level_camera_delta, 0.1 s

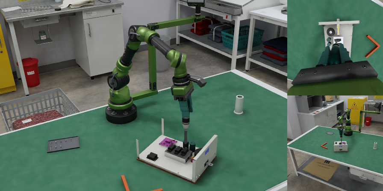R 147 662 1128, 17 98 -8, -45 0 -89, 31. Camera 905, -2 46 89, 100 4 0

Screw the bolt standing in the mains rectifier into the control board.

R502498504500500500469
